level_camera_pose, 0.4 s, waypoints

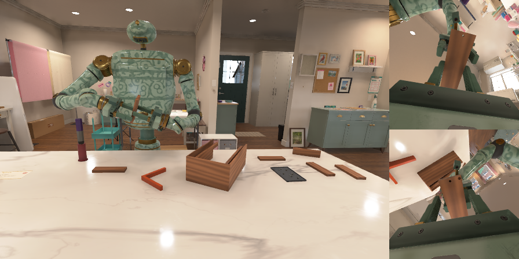R -300 149 947, 93 35 9, 9 -46 88, 64. L -273 131 937, -93 -34 -11, -7 47 -88, 43. Base. Camera 417, 1 23 97, 100 -2 0
R425537487593535509509454588064 L432533484407466489493547412043 B500500500

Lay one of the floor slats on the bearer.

R417534486593535509509454588064 L432533484407466489493547412033
